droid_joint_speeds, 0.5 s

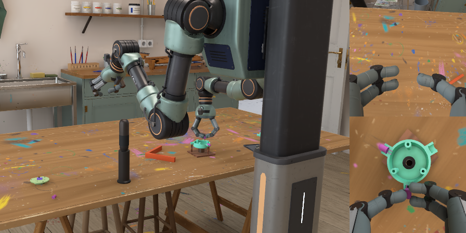R joints 34 3 55 8 -99 -37, 554 -241 56, -16 10 -98, 81 59 -8, 3, tips 0 -10 129, 12 10 131, -12 10 130. L joints 10 -1 123 -1 -88 89, 575 233 285, 71 -1 -71, -1 -100 0, 26, tips 0 22 130, 12 -21 131, -12 -21 130. Torso joints 781. Base. Camera -900 967 553, 79 -57 -21, -58 -82 3

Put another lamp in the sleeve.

[0.01, -0.01, -0.05, -0.01, 0.05, 0.00, 1.00, 0.000, 0.000, 0.000, 0.000, 0.000, 0.000, 0.000, 0.000, 0.000, 0.00, 0.00, 0.00, 0.00, 0.00, 0.00, 0.79, 0.000, 0.000, 0.000, 0.000, 0.000, 0.000, 0.000, 0.000, 0.000, 0.000, 0.000, 0.000, 0.000]
